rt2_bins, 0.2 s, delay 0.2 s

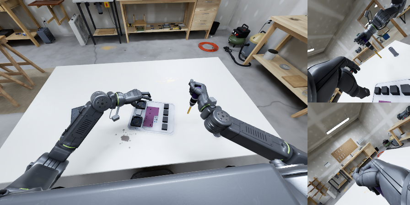R 468 -195 1094, 71 70 -9, 71 -71 2, 0, tips 32 55 85, 17 31 58, 5 29 60, -8 26 59, -19 25 59. L 450 6 1003, 17 -48 -86, -29 81 -50, 52, tips 13 -9 106, 17 -75 107, 5 -72 103, -8 -34 55, -18 -33 50. Base. Head -6 54. Camera 126 -9 1452, 58 -6 -81, -10 -99 0

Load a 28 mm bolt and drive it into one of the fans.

0 128 128 128 128 128 128 255 128 128 128 128 128 128 128 128 128 128 128 128 128 128 128 128 128 128 128 128 128 255 128 128 128 127 126 129 127 128 128 128 128 128 128 128 128 128 128 128 128 128
